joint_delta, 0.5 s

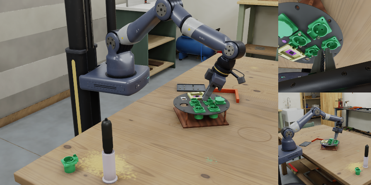R joints 21 64 43 -9 96 145, 553 -228 120, -42 0 -91, 24 -97 -11, 6. Torso joints 467. Base. Camera 808 -1482 652, -37 85 -38, 92 39 -2

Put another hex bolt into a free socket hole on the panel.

R504547437464501558498 B500500500
